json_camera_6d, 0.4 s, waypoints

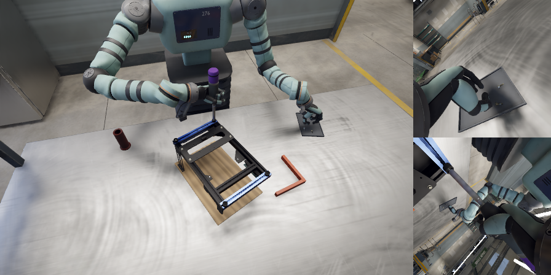R 73 -132 727, 95 31 -8, 27 -61 74, 0, tips 30 55 86, 16 29 61, 4 27 61. L 476 -62 967, 5 74 67, -99 11 -5, 5, tips 15 -27 90, 15 -52 92, 5 -36 62. Base. Camera 744, -4 -64 -77
{"right": {"position": [0.073, -0.132, 0.727], "rotation": [-0.183, 0.724, 0.666, 0.268, -0.614, 0.742], "gripper": 0.000, "thumb": [0.030, 0.055, 0.086], "index": [0.016, 0.029, 0.061], "middle": [0.004, 0.027, 0.061]}, "left": {"position": [0.476, -0.062, 0.967], "rotation": [0.108, 0.667, -0.738, -0.993, 0.108, -0.047], "gripper": 0.005, "thumb": [0.015, -0.027, 0.090], "index": [0.015, -0.052, 0.092], "middle": [0.005, -0.036, 0.062]}, "base": [0.000, 0.000, 0.000]}

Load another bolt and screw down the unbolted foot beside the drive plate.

{"right": {"position": [0.073, -0.131, 0.728], "rotation": [-0.188, 0.722, 0.666, 0.267, -0.614, 0.742], "gripper": 0.000, "thumb": [0.028, 0.059, 0.083], "index": [0.018, 0.038, 0.047], "middle": [0.005, 0.039, 0.046]}, "left": {"position": [0.475, -0.062, 0.967], "rotation": [0.108, 0.666, -0.738, -0.993, 0.108, -0.047], "gripper": 0.005, "thumb": [0.015, -0.027, 0.090], "index": [0.015, -0.052, 0.092], "middle": [0.005, -0.036, 0.062]}, "base": [0.000, 0.000, 0.000]}
